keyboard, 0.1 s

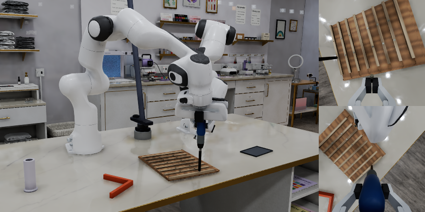R 170 295 1257, 9 94 34, 96 1 -29, 34. L 176 391 1425, -39 89 -24, -18 19 97, 2. Camera 509, 0 17 98, 100 -1 0

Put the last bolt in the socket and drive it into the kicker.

R> x34 L> a14 f12 s5 i2 q5 j3
